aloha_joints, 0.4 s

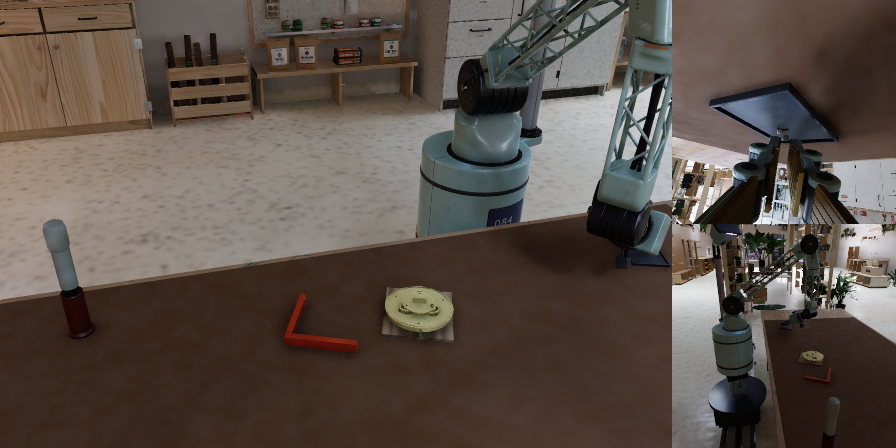R joints 20 49 131 52 60 0, 467 88 31, -27 83 -50, -95 -31 0, 10. Torso joints 8. Base. Camera 1111 -1125 736, -74 45 -49, 52 85 0
[0.347, 0.853, 2.295, 0.909, 1.048, -0.003, 0.06, 0.008, 0.000, 0.000, 0.000]

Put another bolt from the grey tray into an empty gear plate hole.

[0.345, 0.856, 2.297, 0.915, 1.034, -0.009, 0.03, 0.008, 0.000, 0.000, 0.000]
